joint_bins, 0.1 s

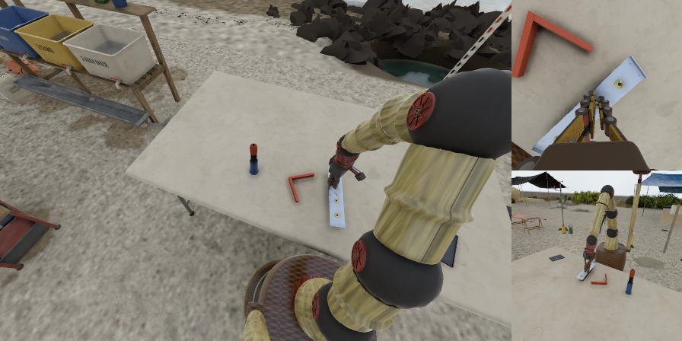R joints 6 21 9 120 -17 28 -39, 517 -85 74, 4 -14 -99, 75 -65 13, 5. Torso joints 135. Base. Camera 45 202 852, 52 8 -85, 16 -99 0

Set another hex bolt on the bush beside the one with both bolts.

128 128 128 128 128 127 128 1 128 128 128 128
